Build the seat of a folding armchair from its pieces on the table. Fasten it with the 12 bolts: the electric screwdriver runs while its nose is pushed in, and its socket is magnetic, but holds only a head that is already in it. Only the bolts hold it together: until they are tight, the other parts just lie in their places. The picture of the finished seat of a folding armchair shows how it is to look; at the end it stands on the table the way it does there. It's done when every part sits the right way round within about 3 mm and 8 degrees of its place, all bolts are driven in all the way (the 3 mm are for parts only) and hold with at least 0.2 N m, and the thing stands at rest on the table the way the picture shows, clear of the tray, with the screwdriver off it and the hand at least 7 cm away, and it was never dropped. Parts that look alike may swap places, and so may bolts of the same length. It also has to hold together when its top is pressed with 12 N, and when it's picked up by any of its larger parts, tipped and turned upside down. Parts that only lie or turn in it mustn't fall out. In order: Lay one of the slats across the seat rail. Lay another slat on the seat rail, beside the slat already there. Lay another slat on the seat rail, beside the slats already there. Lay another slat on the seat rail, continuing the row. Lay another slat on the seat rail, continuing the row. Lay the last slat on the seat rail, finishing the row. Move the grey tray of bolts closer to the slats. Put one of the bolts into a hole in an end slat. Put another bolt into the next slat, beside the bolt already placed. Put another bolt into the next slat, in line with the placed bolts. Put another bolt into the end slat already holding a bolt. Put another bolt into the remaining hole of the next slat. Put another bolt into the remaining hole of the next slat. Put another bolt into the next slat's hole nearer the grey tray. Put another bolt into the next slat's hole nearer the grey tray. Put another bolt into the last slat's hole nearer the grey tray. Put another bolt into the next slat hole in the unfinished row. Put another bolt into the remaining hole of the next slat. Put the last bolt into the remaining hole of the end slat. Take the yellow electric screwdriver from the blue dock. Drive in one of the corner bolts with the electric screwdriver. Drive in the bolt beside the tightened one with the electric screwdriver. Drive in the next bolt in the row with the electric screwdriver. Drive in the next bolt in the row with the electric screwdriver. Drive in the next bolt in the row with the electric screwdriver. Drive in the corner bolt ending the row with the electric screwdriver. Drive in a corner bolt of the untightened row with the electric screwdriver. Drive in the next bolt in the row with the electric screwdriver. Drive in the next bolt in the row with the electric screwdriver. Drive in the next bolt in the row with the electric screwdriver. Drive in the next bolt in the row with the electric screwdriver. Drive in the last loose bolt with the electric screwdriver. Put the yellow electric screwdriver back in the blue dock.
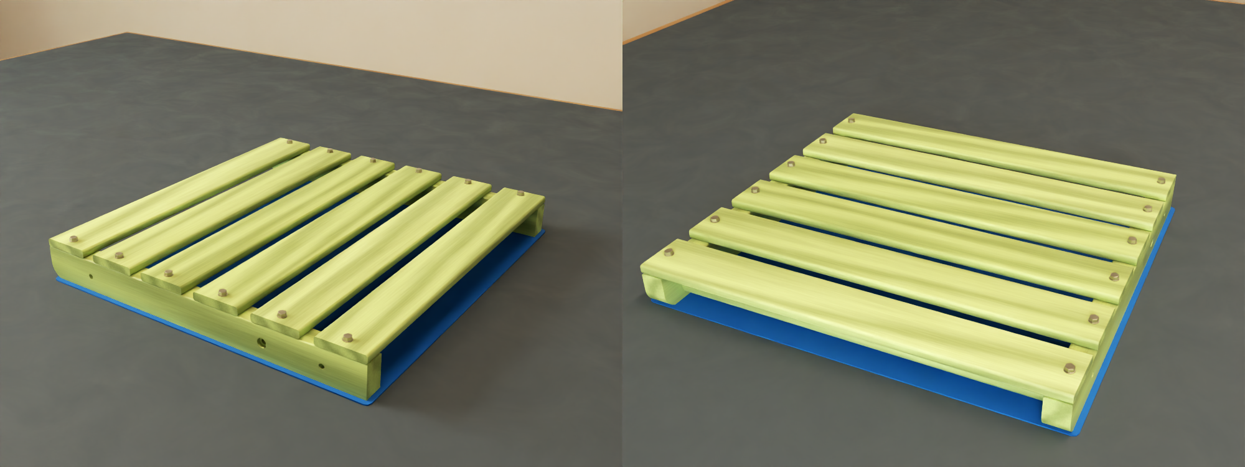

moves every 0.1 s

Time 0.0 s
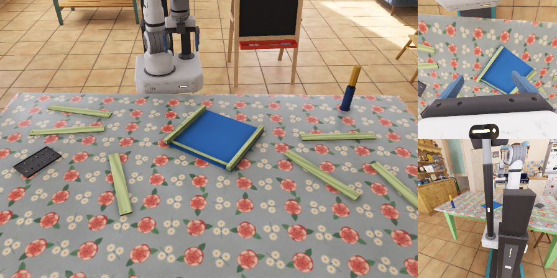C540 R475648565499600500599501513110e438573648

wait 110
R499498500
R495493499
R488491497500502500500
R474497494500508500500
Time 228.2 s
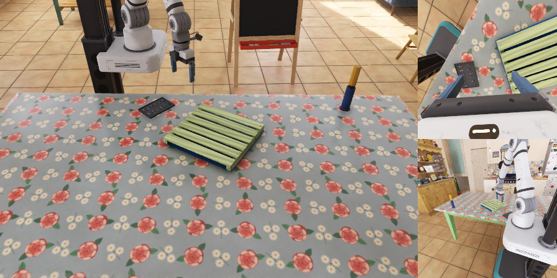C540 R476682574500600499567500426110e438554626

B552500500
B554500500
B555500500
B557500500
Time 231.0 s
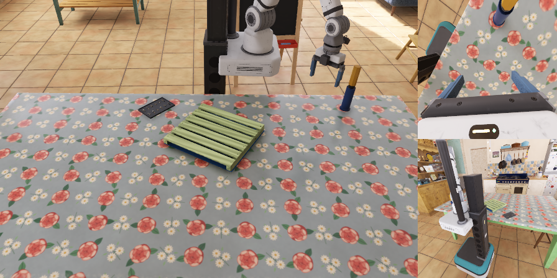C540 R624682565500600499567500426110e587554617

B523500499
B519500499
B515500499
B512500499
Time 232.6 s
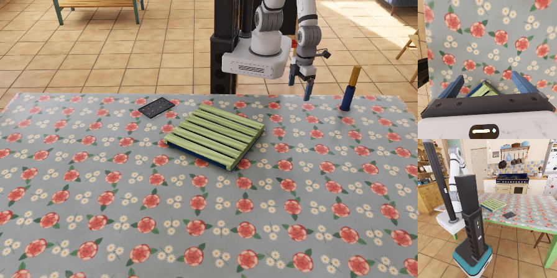C540 R587682540500600500528500404110e580555604

R487501495500504501500 B499500385
R490498502 B500498385
R497500499 B501495392
R505502495500499500500 B500498402
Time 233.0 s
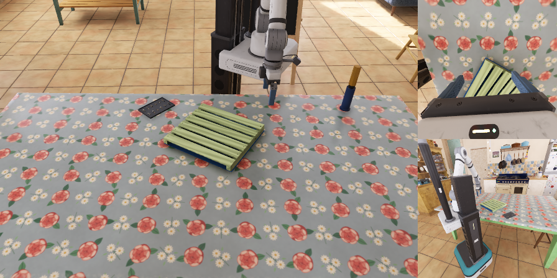C540 R557683535499600500502500400110e566555600

R512498503499497500500 B499499412
R517498502499496500500 B501496424
R521503494501495500500 B499498437
R524500500500494500500 B498499450
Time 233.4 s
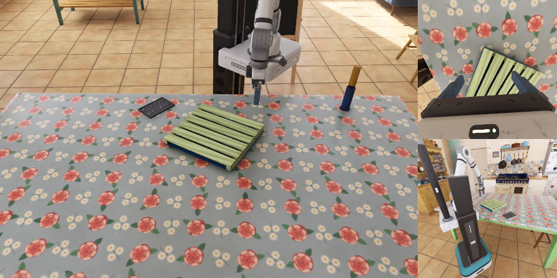C540 R547682537499600500493500400110e561555599

R526498502500493500500 B500496468
R528502494501493500500
R527501496500493500500
R522498501499495500500
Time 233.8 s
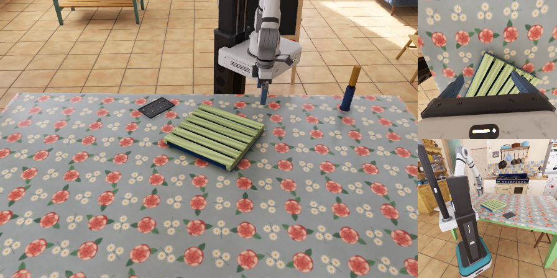C540 R554682536499600500499500400110e563555599

R514499501500496499500
R508500499
R504500499500499500500
R502500500
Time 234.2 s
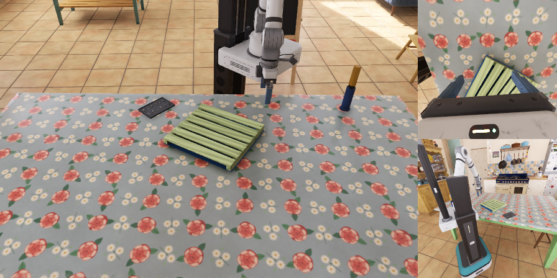C540 R557682536499600500502500400110e564555599

R501500500
hold
hold
B500500500
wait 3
R499499500
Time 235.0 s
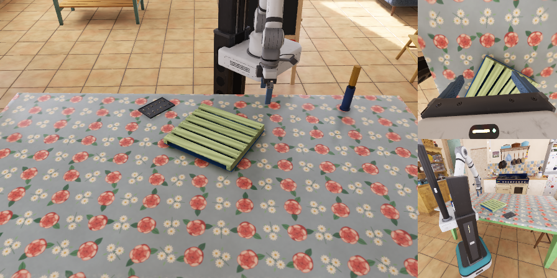C540 R557682536499600500502500400110e564555599

R495494502499501500500
R487491504498504500500
R473494509500508498500
R460501513504512496500
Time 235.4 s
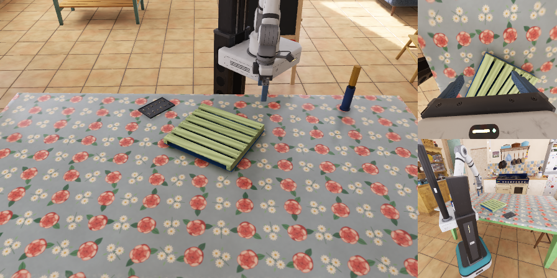C540 R552680538500600499496499400110e562553602

R452506515506514493500
R451509516506514492500
R451511517506514491500
R450513517505515490497
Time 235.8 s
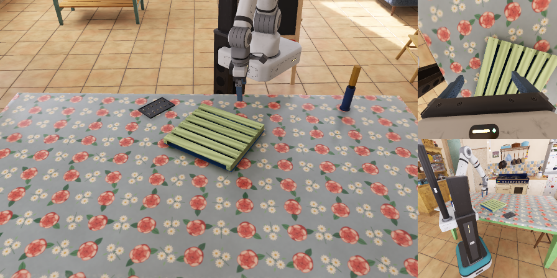C540 R535682544510599505479507402110e551556599

R450514515504515489507
R451513514503514489490
R452513513501513488482
R453514514499513488460
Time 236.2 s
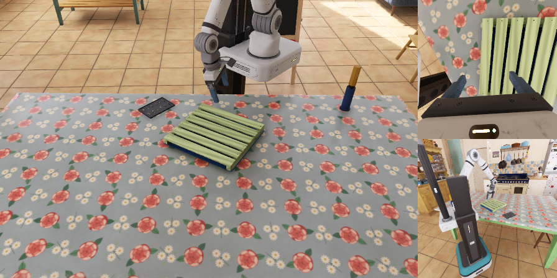C540 R515688549526596507462517409100e534563596

R453515515498513487466
R453515515496513488460
R452516514494512488460
R452515514493511489460
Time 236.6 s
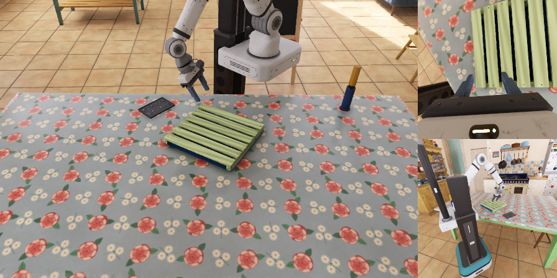C540 R493694556546589495448522417059e515573598

R453516515492511489460
R453517515490511490462
R454518515489510492500
R454518513488509493500
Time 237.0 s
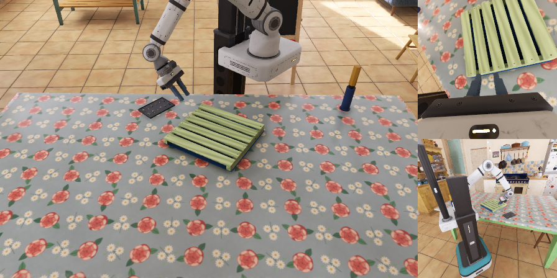C540 R476700561556580479441521422028e497586604

R455518513487508495500
R455519513487508496500
R454520513487508498500
R456521511487507499500
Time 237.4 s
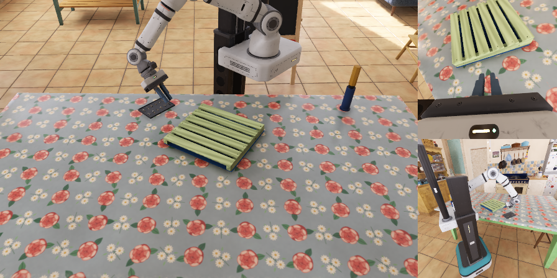C540 R455709567558570457432511427012e483602613

R462519510489505500500
R470516508492504501500
R478512506494503502500
R484510505496502501500
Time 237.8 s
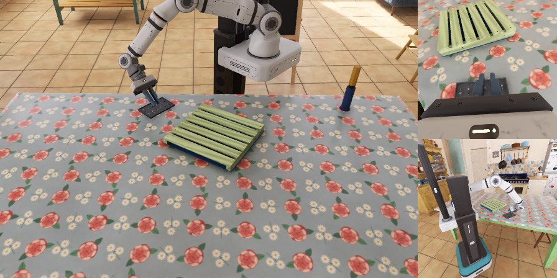C540 R443715570555564446428503430012e476615618

R488508504497501501500
R492507502
R496506501
R498506501500501500500
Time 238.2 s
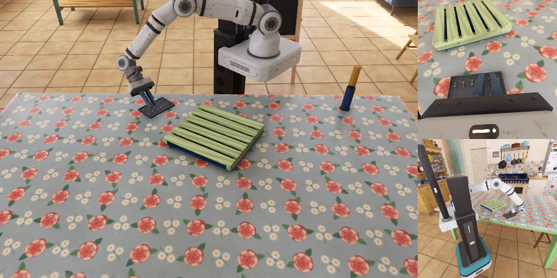C540 R438719571554562443428499431012e474620620

R498505500
R499503500
R500503500
R501502500500500499500
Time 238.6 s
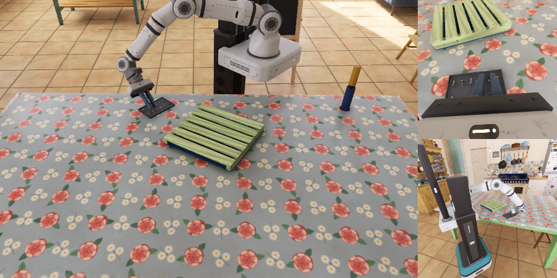C540 R438720571553562443427499431012e474621620

hold
R500500500
hold
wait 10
R500501499
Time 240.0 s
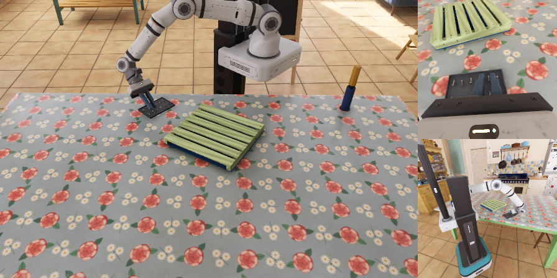C540 R438721571554562443427500432012e474622620

R501503498501499500500
R501505497501498500500
R501505497
R500505498500499500500
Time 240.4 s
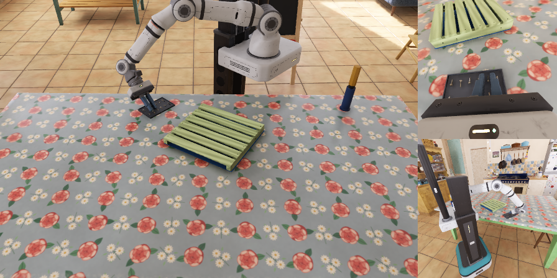C540 R438722571555562444428501430012e473624619

R499504499
hold
R500502500
R501503500
